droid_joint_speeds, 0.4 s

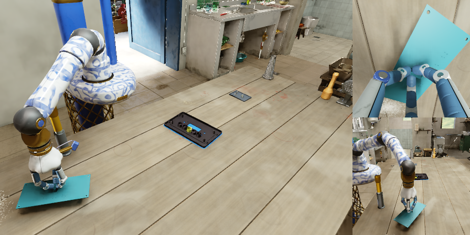R joints 23 68 -38 60 40 63 -29, 525 -395 62, 1 0 -100, 86 -51 1, 4, tips 0 -9 146, 10 5 146, -9 6 147. Torso joints 531. Base. Camera 1139 -445 679, -60 56 -57, 67 75 4

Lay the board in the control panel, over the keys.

[-0.35, -0.27, -0.03, 0.53, 0.01, -0.19, 0.26, 1.00, 0.000, 0.000, 0.000, 0.000, 0.000, 0.000, 0.000, 0.000, 0.000, 0.000, 0.000, 0.000, 0.000]
